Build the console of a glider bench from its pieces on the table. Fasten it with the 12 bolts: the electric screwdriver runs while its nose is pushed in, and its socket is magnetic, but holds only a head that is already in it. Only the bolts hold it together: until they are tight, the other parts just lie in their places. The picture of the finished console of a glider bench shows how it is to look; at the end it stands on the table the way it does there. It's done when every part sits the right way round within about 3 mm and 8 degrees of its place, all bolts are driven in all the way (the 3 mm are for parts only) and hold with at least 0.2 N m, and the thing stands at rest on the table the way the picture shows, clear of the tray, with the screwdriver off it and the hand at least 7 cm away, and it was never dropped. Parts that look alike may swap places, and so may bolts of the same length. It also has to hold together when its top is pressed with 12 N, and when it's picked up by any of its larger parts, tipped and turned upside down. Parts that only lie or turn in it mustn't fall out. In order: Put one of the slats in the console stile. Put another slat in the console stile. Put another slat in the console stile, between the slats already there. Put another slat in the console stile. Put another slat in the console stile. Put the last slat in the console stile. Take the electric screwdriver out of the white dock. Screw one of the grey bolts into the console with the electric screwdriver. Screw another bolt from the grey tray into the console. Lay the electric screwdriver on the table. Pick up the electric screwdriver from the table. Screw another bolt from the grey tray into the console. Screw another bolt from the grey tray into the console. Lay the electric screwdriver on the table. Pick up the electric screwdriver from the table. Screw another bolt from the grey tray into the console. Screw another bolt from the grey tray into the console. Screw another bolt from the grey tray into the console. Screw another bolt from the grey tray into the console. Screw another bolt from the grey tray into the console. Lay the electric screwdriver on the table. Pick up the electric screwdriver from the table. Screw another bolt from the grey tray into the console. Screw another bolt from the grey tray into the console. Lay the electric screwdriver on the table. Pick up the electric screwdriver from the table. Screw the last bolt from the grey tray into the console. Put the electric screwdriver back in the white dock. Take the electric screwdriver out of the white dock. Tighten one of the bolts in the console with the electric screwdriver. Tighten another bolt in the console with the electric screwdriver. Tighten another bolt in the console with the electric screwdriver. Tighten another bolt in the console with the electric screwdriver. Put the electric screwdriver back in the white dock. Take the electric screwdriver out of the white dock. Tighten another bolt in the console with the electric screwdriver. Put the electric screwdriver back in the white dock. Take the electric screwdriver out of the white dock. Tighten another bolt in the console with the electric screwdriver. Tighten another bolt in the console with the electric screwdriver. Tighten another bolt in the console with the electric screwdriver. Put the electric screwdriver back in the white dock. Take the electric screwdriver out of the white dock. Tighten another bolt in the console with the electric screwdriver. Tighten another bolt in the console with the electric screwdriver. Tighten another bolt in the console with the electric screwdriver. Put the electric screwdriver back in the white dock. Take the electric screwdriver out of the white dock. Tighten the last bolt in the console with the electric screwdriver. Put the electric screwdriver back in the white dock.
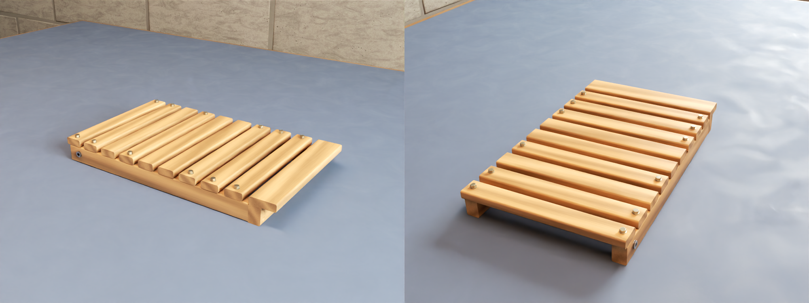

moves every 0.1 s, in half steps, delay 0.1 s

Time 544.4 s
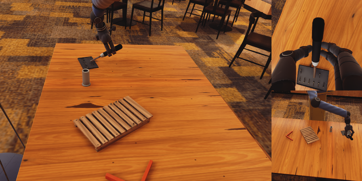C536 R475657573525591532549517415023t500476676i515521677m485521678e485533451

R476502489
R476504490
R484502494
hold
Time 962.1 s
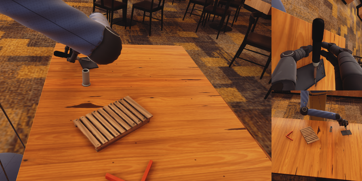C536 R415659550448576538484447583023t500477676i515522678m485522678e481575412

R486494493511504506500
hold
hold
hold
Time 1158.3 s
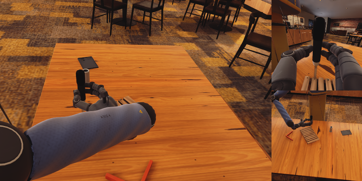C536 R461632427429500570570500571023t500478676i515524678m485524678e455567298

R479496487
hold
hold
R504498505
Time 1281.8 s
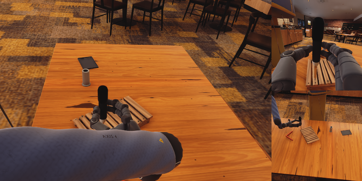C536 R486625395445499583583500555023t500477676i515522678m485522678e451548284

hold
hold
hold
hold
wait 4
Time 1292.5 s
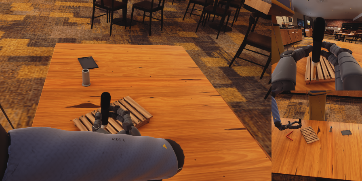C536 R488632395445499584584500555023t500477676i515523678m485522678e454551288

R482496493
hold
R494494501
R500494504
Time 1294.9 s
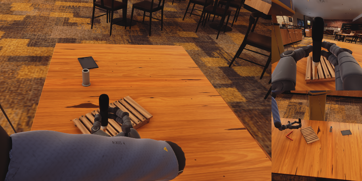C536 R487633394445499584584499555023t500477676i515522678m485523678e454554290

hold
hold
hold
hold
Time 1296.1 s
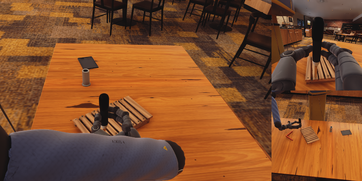C536 R487632394445499584584499555023t500477676i515522678m485523678e454553289

R494496501
hold
hold
hold
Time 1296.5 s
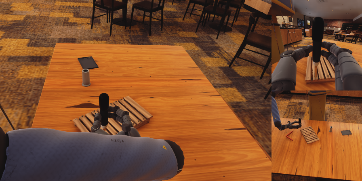C536 R487632394445499584584499555023t500477676i515522678m485523678e454552288

hold
hold
R499496503
R504496505
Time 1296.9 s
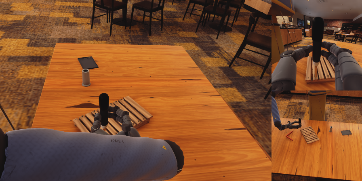C536 R488632394445499584584499555023t500477676i515522678m485523678e455552289

R504494505
R500494504
R488496498
R478494490
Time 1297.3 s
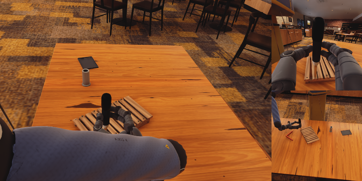C536 R488632394445499584584500555023t500477676i515522678m485523678e455552289

R481494491
hold
R499496509
R509496516
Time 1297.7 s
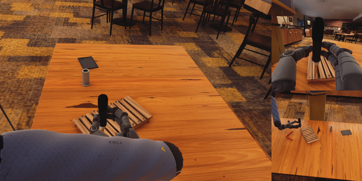C536 R487632392445499584584500555023t500477676i515522678m485523678e454551287

R507494517
hold
R490496498m500483494
R480496489
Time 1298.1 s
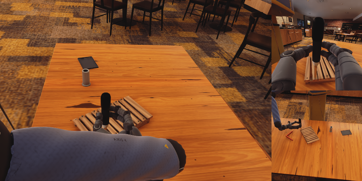C536 R488632394445499584584500555023t500477676i515522678m485523677e455552289

R480494489
R486494497
R499496509
R510496518
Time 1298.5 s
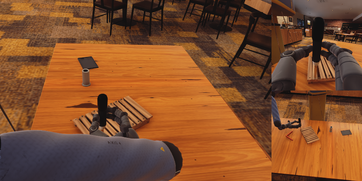C536 R487632393445499584584500555023t500477676i515522678m485523677e454551288

R507496517
R499496509
R488494497
R478496490
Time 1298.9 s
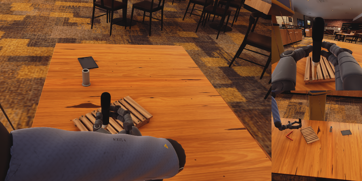C536 R488632394445499584584500555023t500477676i515522678m485523678e454552289

R479496492
R488494498
R501496506
R509496516
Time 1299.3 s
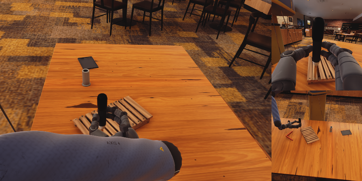C536 R486632393445499584584500555023t500477676i515522678m485523678e453552288

R507496517
hold
R488494498
R478494490i500482493
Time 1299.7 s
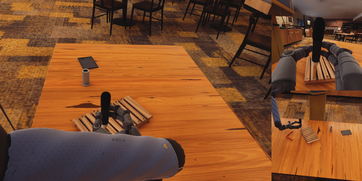C536 R487632395445499584584500555023t500477676i515523678m485522677e454552288

R481494491
hold
R498496505
R505496507
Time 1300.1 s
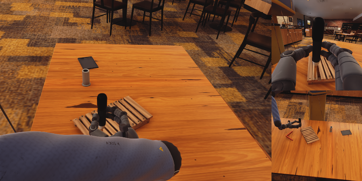C536 R486632393445499584584500555023t500477676i515522678m485522677e452552287

R504496505
hold
hold
R494494502
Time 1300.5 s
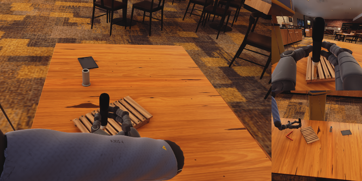C536 R487632394445499584584500555023t500477676i515522678m485522677e454552288

Re502534521
hold
R493498503
R493502503
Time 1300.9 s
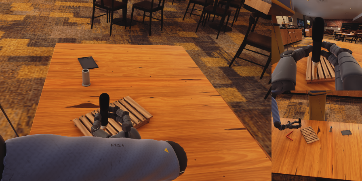C536 R487632394446499584584500554023t500477676i515522678m485522678e452556290

R493506505e521494513
hold
R494500502
hold
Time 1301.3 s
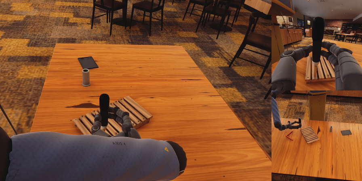C536 R487633394445499584584499555023t500477676i515522678m485523677e454556290

hold
hold
hold
hold
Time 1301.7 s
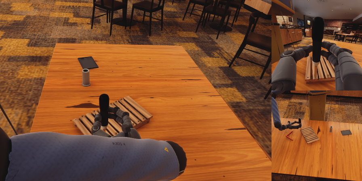C536 R487633394445499584584499555023t500477676i515522678m485523678e454556290

hold
hold
hold
hold
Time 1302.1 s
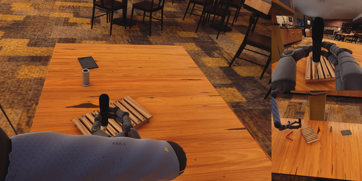C536 R487633394445499584584499555023t500477676i515522678m485523678e454556290

Rm500482493
hold
hold
hold
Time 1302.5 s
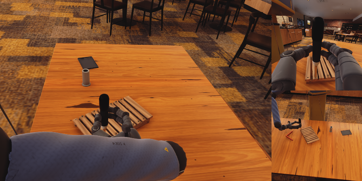C536 R487633394445499584584499555023t500477676i515522678m485523678e454556290

hold
hold
hold
hold
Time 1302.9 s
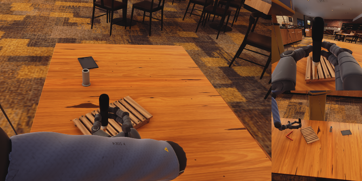C536 R487633394445499584584499555023t500477676i515522678m485523678e454556290

R492496501
R492494501e512488502
R493494503
R494494502i500483494
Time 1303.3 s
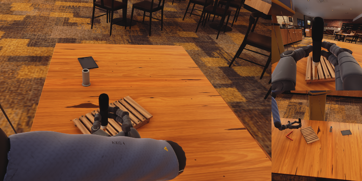C536 R487632394445499584584499555023t500477676i515522678m485523678e454554290

hold
Re513492505
hold
hold
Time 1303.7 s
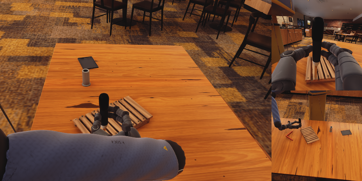C536 R487632394445499584584499555023t500477676i515522678m485523678e454553289

hold
hold
hold
R494494502
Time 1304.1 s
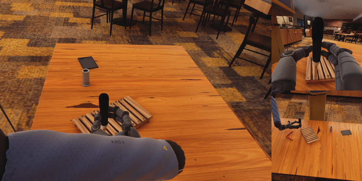C536 R487632394445499584584499555023t500477676i515522678m485523678e454553289

R494488502e508488499
R494472502
R493460503e497476484
R487464505497500499500
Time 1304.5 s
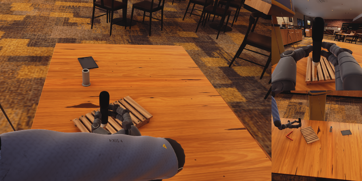C536 R487628394445499584584500555023t500477676i515522678m485523677e452550286

R488472507
R490484507
hold
hold
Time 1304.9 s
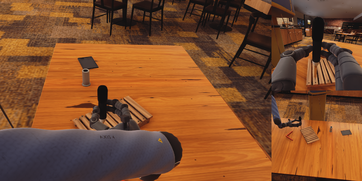C536 R486625395445501584584500555023t500477676i515522678m485523677e450549283

R496494502
hold
hold
hold
hold
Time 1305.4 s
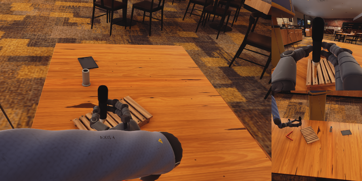C536 R486625395445500584584500555023t500477676i515522678m485523677e450549283

hold
hold
hold
hold
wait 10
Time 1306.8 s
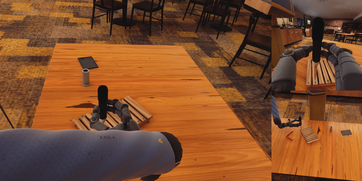C536 R486625395445500584584500555023t500477676i515522678m485523677e450549283

hold
hold
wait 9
R496496502
R499502498
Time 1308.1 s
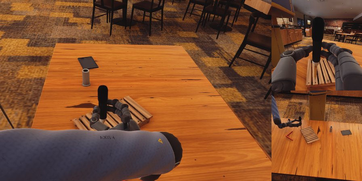C536 R486625395445500584584500555023t500477676i515522678m485523677e450549283

R501508497
R499510498
R498508501
hold
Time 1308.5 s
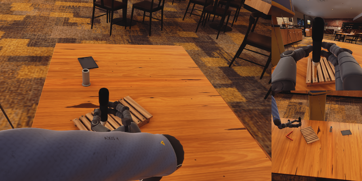C536 R487627394445500584584500555023t500477676i515522678m485523677e452550285

hold
hold
hold
R494496502
hold
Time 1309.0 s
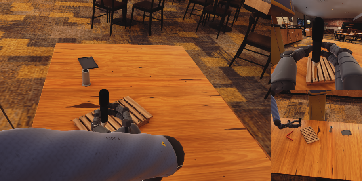C536 R487628394445500584584500555023t500477676i515522678m485523677e452550285

R494496502
R494500501
R494502501e517492508
R494502502
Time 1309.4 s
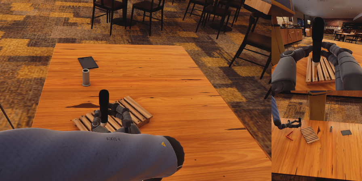C536 R487629394445500584584500555023t500477676i515522678m485523677e452550286

R496500502
R494498502
hold
hold
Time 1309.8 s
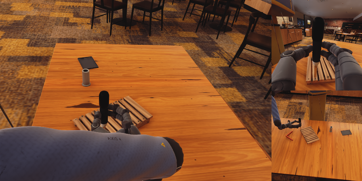C536 R487629394445500584584500555023t500477676i515522678m485523677e453549286

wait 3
R500496504
R503496507
R503494507
R497494503
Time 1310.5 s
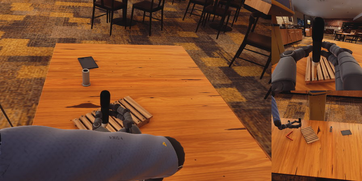C536 R488629394445500584584500555023t500477676i515522678m485523677e454549287

R486496497
R479494492
R482494493
hold
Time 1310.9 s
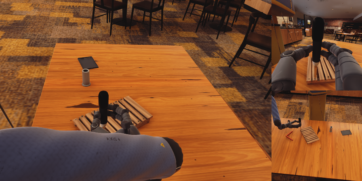C536 R486629393445500584584500555023t500477676i515522678m485523677e452548285

R501496508
R510494518
R506496515
R498496505
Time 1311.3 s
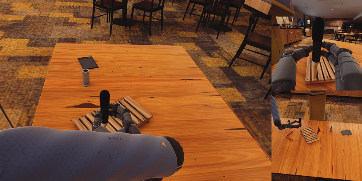C536 R488629395445500584584500555023t500477676i515522678m485523677e454550287

R487494495
R478494490
R482494493
R491496499
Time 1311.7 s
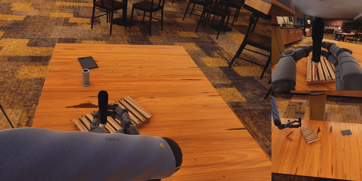C536 R486629393445500584584500555023t500477676i515522678m485523677e452549285

R503496512
R510494518
R505494513
R497496503
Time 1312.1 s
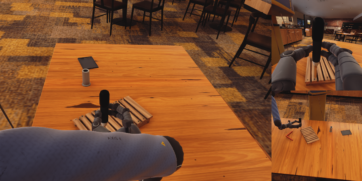C536 R488629395445500584584500555023t500477676i515522678m485523677e453550286

R492496497
R489496494
R490496496
hold
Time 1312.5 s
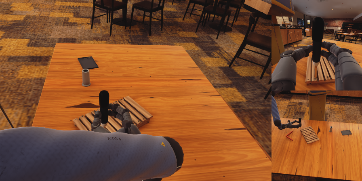C536 R487629394445500584584500555023t500477676i515522678m485523677e453549286

hold
hold
Re506522515
hold
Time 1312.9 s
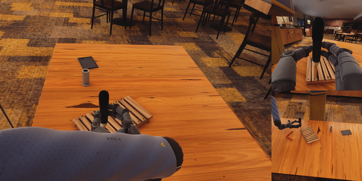C536 R487629394445500584584500555023t500477676i515522678m485523677e453549286

R494494502
R494492502
R494486502e512486502
R493476503
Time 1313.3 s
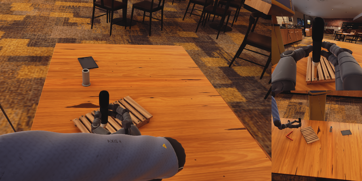C536 R487629394445500584584500555023t500477676i515522678m485523677e452552287

R491472504499500498500
R489478505e497486488
R489484505499500498500
R491490504
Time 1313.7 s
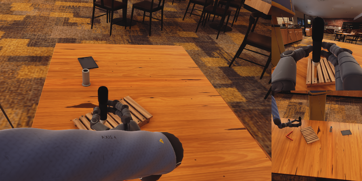C536 R486625394445501583583500555023t500477676i515522678m485523677e450548283

hold
hold
hold
hold
hold
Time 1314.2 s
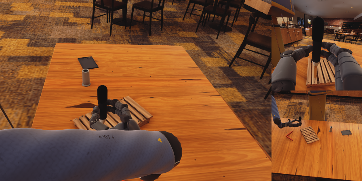C536 R486625394445501584584499555023t500477676i515522678m485523677e450548282

hold
hold
hold
hold
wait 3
